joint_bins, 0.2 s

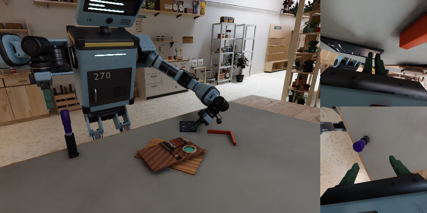R joints 118 77 -87 134 -81 96 -29, 338 -331 282, 0 0 -100, 100 -7 0, 85. L joints 64 42 -52 55 99 -101 56, 442 337 20, -45 -56 -69, 78 -62 0, 8. Torso joints 458. Base. Camera 1143 -336 472, -80 51 -31, 55 83 -3

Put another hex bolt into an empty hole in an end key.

128 128 128 128 128 128 128 198 128 127 128 126 128 128 127 21 128 128 128 128
